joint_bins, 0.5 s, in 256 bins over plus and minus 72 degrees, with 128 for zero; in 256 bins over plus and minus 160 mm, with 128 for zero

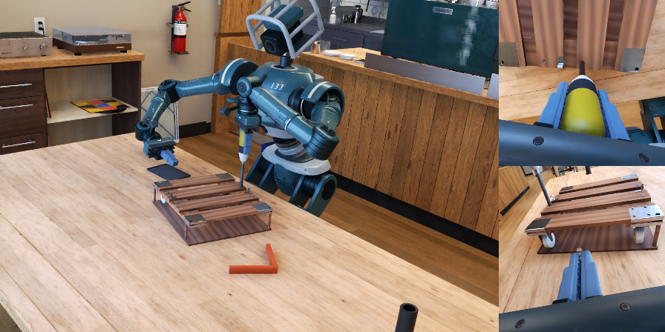R joints 55 62 -79 100 -26 48 -99, 420 -126 91, 1 96 -27, 100 0 1, 2. L joints 82 41 -63 126 -81 112 -119, 336 147 213, -1 1 -100, -41 -91 0, 35. Torso joints 317. Base. Camera 1506 1363 803, -65 -66 -36, -73 68 8

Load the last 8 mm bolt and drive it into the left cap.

126 127 128 127 128 128 126 0 131 129 125 128 129 126 128 0 135 128 128 128
